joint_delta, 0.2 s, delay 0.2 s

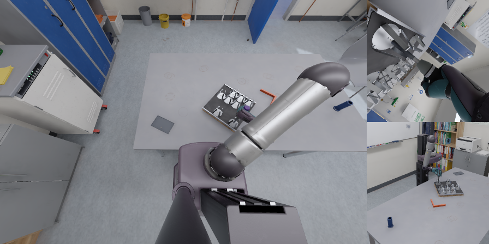R joints 50 59 -13 121 -78 -91 -90, 424 -224 177, 95 -28 -11, 26 95 -14, 0, tips 35 65 102, 20 38 66, 6 37 66, -9 33 62, -22 32 59. Torso joints 736. Base. Camera 2 153 839, 41 1 -91, 1 -100 0

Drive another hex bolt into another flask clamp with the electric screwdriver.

R500506501496501502500500t499501499i500506491m499509495r498509494l500508489 B500500500
